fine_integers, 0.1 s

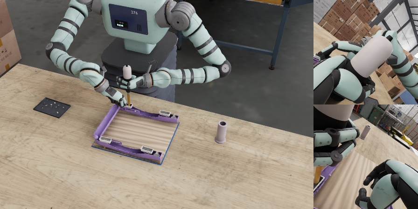R 424 96 119, -22 2 -98, 14 99 -1, 2, tips 15 29 91, 15 50 92, 5 36 62. L 338 51 191, 1 -100 2, -100 -1 4, 0, tips 13 -31 102, 17 -36 103, 3 -36 101. Base. Camera 1477 688 1132, -71 -28 -64, -37 93 1
42402,9607,11853,-2049,-29106,-78,170,1474,2880,9090,1540,4998,9172,521,3622,6180,33790,5060,19067,12157,-11574,11937,0,1284,-3140,10169,1726,-3639,10304,345,-3575,10109,0,0,0

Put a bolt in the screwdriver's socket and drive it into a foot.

42392,9597,11857,-2049,-29105,-76,164,1462,2868,9099,1534,4998,9175,520,3629,6197,33717,5074,19017,12198,-11611,11910,0,2076,-4761,9491,1428,-1453,8809,375,-3521,10087,1,-4,0
